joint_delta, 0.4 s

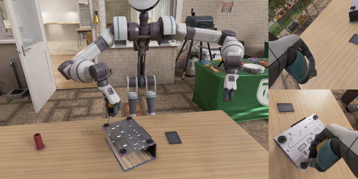R joints 43 54 -34 112 65 -85 0, 576 -287 232, -23 -17 -96, 73 62 -29, 24, tips 20 34 152, 34 76 154, 8 80 153. L joints 60 81 -64 112 75 -44 8, 596 422 254, 0 0 -100, -91 42 0, 0, tips 24 -51 133, 28 -65 135, 9 -54 87. Torso joints 559. Base. Camera 1485 -258 782, -90 11 -42, 13 99 -1

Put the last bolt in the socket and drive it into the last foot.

R459528530525510557493485t503532488i498489496m500483492 L500501500502499500501500t500499499i500501499m500500500 B500500500
